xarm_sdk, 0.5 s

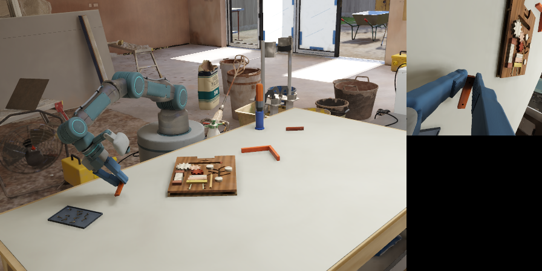R 439 -548 62, 29 51 -81, 71 45 54, 16. Base. Camera 1690 -1251 713, -71 62 -34, 67 74 -5
arm.set_servo_cartesian([438.6, -548.2, 61.6, 146.5, -13.6, 131.0])
arm.set_gripper_position(149)
base.move(0.0, 0.0, 0.0)

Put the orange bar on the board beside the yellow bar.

arm.set_servo_cartesian([422.5, -542.5, 85.5, 136.2, -26.3, 121.2])
arm.set_gripper_position(111)
base.move(0.0, 0.2, 0.0)
